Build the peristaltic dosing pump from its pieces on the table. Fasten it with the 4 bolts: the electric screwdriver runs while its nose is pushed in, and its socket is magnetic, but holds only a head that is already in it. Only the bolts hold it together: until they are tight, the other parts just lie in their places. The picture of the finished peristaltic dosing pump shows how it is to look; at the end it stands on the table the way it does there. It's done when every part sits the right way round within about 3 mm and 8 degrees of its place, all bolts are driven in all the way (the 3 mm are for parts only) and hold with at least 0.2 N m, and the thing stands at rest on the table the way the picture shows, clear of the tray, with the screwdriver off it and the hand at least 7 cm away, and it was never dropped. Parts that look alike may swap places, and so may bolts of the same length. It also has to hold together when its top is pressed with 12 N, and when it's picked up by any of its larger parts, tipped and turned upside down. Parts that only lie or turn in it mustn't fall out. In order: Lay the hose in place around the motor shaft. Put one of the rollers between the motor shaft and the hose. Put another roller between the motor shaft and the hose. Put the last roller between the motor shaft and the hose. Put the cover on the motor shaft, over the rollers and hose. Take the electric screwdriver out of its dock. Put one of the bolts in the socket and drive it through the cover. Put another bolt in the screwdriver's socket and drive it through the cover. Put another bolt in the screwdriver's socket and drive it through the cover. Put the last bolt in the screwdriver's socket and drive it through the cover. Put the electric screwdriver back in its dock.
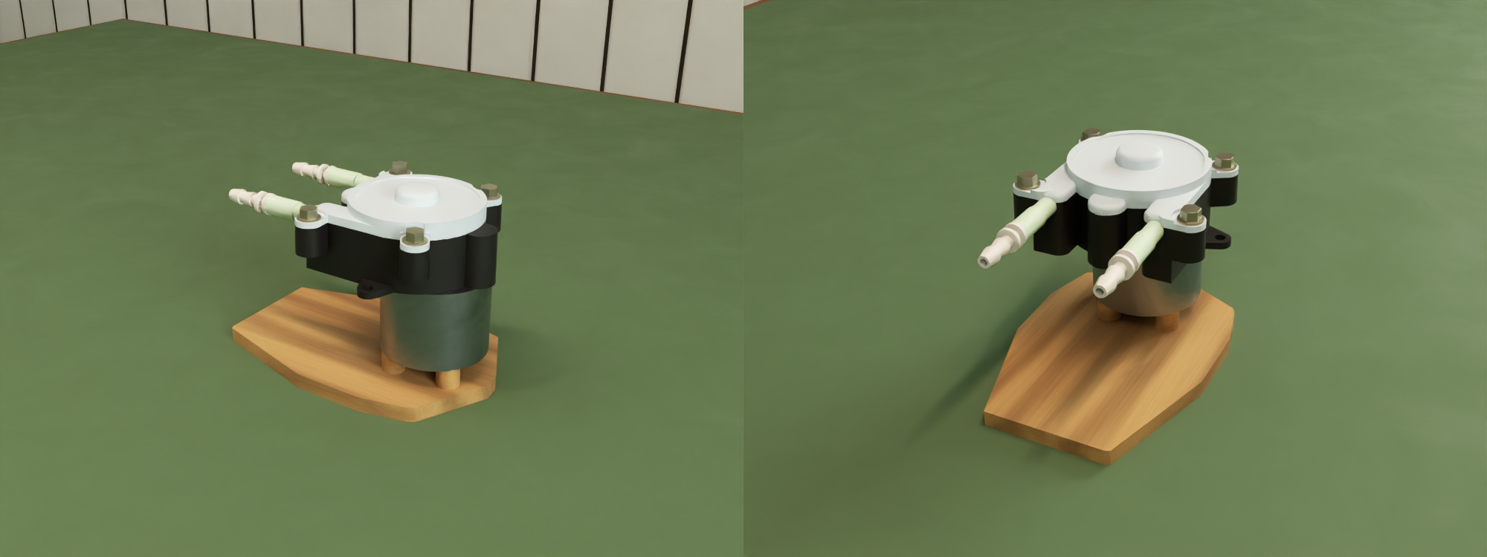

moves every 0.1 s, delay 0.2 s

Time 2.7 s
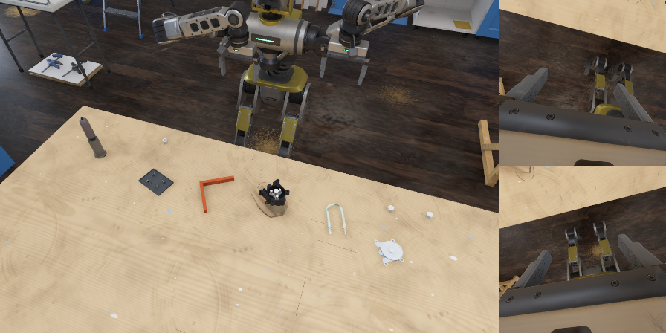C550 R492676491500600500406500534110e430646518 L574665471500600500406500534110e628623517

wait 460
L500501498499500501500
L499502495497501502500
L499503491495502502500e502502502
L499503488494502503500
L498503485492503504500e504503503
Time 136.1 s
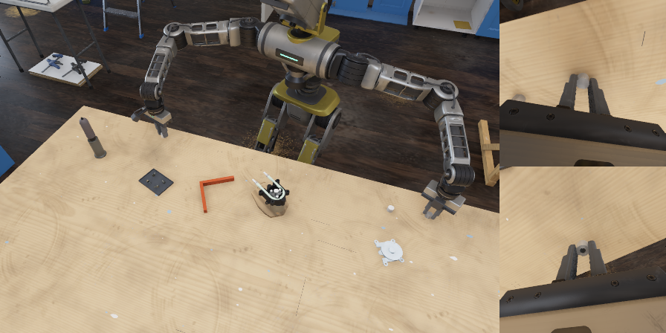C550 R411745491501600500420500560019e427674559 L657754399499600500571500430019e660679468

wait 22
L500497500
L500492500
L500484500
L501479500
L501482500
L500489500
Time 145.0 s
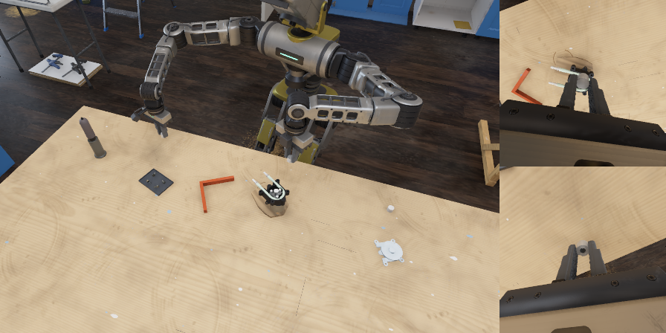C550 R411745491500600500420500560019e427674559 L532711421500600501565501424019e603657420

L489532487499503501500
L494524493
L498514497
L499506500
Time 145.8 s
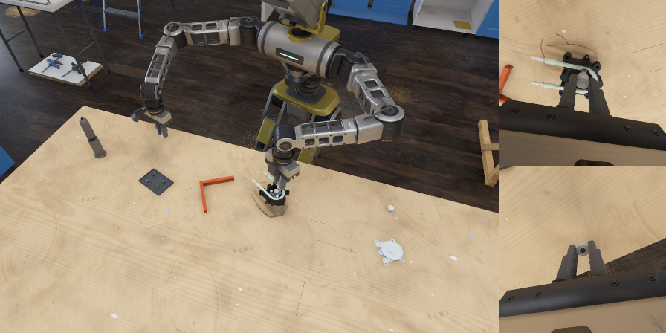C550 R411745491501600500420500560019e427674559 L526728413499600499562500421019e597663418

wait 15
L501501500
L502502499
L502504500
L502505500
L502506500
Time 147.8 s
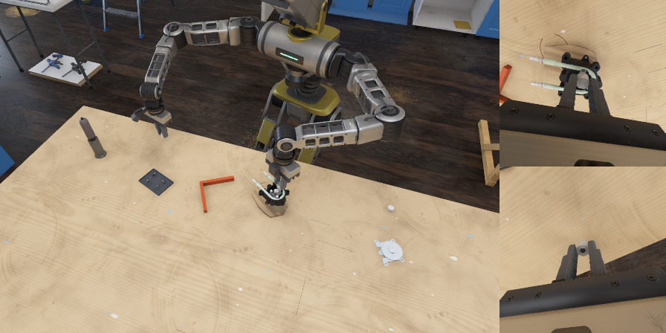C550 R411745491501600500420500560019e427674559 L526728413499600499562500421019e598664419

L501506499
L501505499
L500505499
L500505500
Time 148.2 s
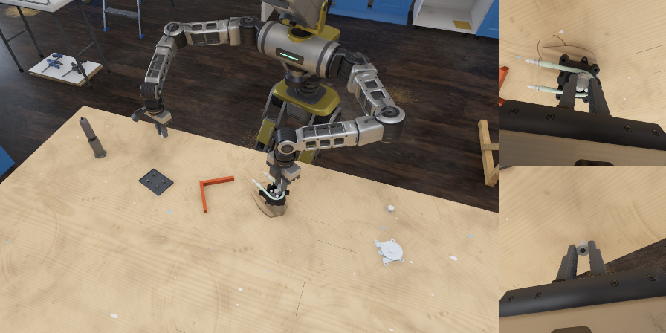C550 R411745491501600500420500560019e427674559 L527731412499600499562500421019e598665418

L500505500
L500506500
L500500500
hold
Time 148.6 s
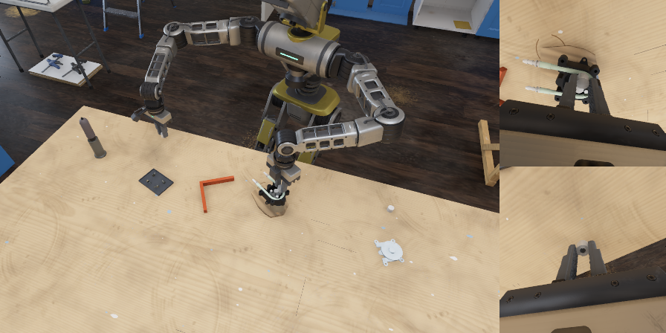C550 R411745491501600500420500560019e427674559 L527732412499600499562500421019e598665418

hold
hold
hold
hold
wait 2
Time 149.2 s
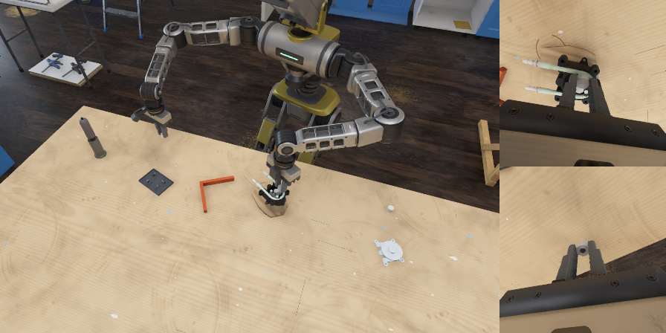C550 R411745491501600500420500560019e427674559 L527732412499600499562500421019e598665418

hold
L499500501
L499499501
L500496500
L500494499
L500494499
L499495500
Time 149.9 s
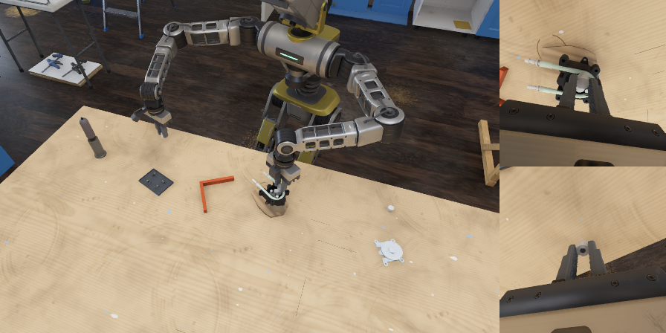C550 R411745491501600500420500560019e427674559 L527731412499600499562500421019e598665418

L499496500
L500498500
hold
hold
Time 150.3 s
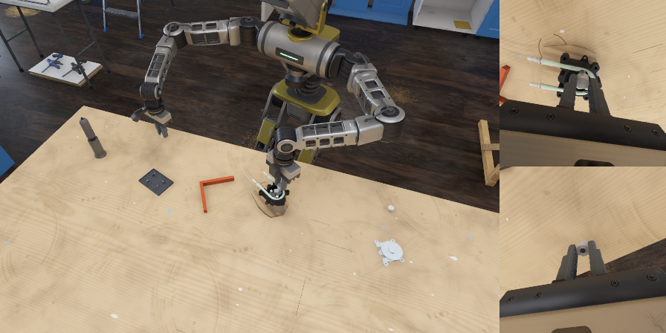C550 R411745491501600500420500560019e427674559 L526729412499600499562500421019e598664418

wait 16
L500501501
L500502502
L500504502
L499504501
L499505500
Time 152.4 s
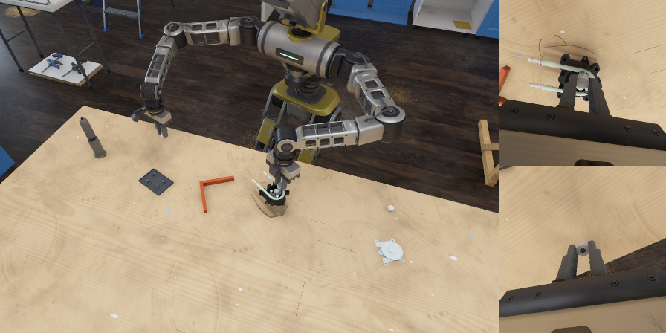C550 R411745491501600500420500560019e427674559 L526730413499600499562500421019e598664418

L499505499
L500505499
L500504499
L500505500
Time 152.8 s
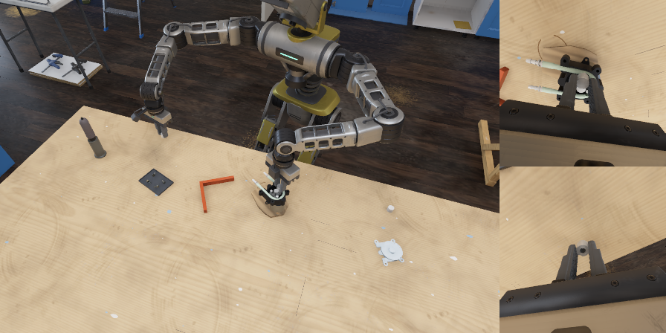C550 R411745491501600500420500560019e427674559 L526732413500600500562500421019e598665418

L500506500
L500505500
L500504501
hold
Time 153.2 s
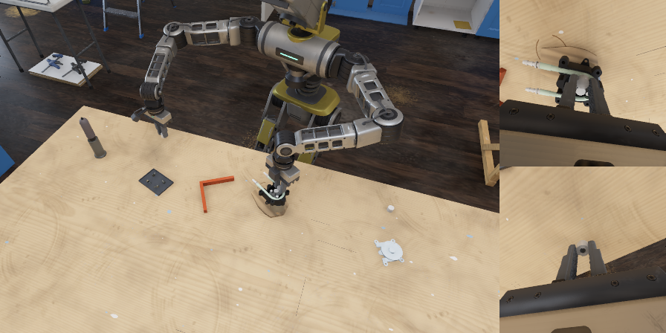C550 R411745491501600500420500560019e427674559 L526734413499600499562500421019e597666418

L500502501
hold
hold
hold
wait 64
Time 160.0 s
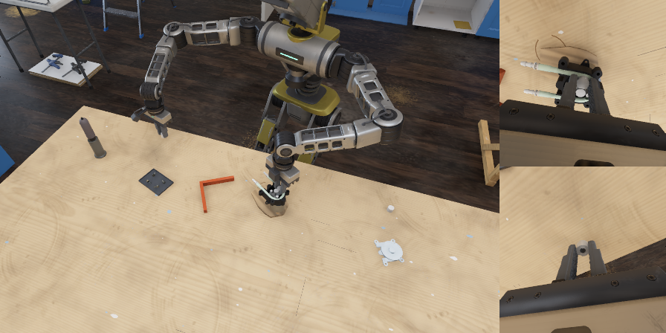C550 R411745491501600500420500560019e427674559 L526734413499600499562500421019e597666418

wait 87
L500501500500500500515
L500501500500500500508
hold
hold
R501499500 L501498500
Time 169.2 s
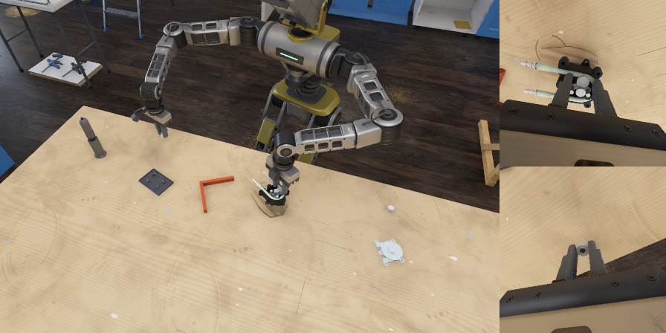C550 R411745491501600500420500560019e427674559 L526734413499600499562500421027e597666418

R502499499499501499500 L501491501
R508497497497504495500 L499481502501501501500
R517494495494507491500 L497472504502503503500
R527491492491510486500 L493472510505508507500
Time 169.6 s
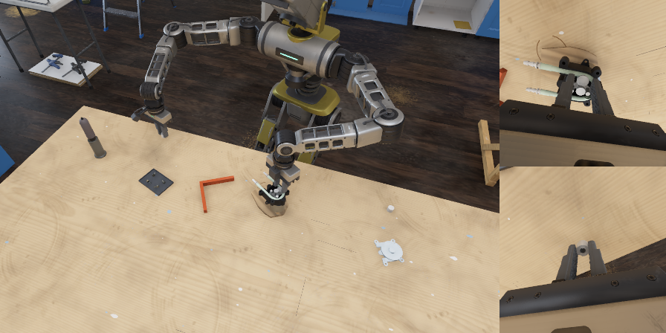C550 R412744490503600498422504562019e427674560 L526731413499600500561501421027e598665418

R535489490489513481500 L487478519509514514500
R540487488488514477500 L481484525511518519505
R542485486489515476500 L479487528510519522500
R542483486490514475500 L479488529509519524500
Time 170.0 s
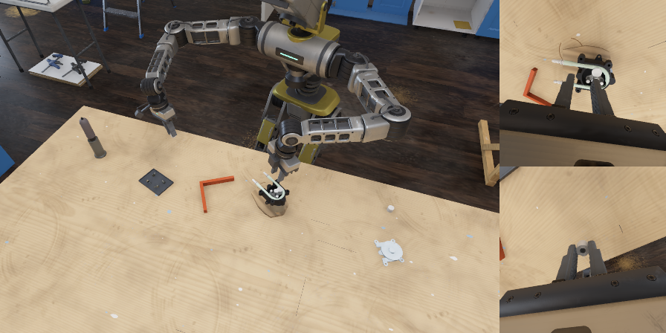C550 R424741487523596484435528571019e427674564 L522721419485598510548516414027e602664419

R541482487491513474500 L481488527508519525500
R540481489492513472500 L480489526507518526500e513512503
R540481489493512472500e503505511 L479490526506517526500
R539482489493511472500 L478492526504516527504e507519503
